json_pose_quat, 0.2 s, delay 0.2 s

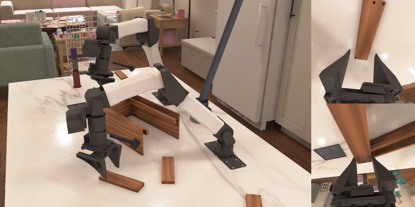R 400 -118 915, 24 5 -97, -11 99 3, 42. L 496 301 799, 0 0 -100, 75 66 0, 68. Camera 699 1231 1443, -33 -86 -40, -93 36 0
{"right": {"position": [0.400, -0.118, 0.915], "rotation": [0.123, -0.052, 0.991, 0.019], "gripper": 0.042}, "left": {"position": [0.496, 0.301, 0.799], "rotation": [0.000, 0.413, 0.911, 0.001], "gripper": 0.068}}

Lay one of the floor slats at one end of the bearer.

{"right": {"position": [0.399, -0.077, 0.906], "rotation": [0.139, -0.212, 0.967, 0.029], "gripper": 0.032}}
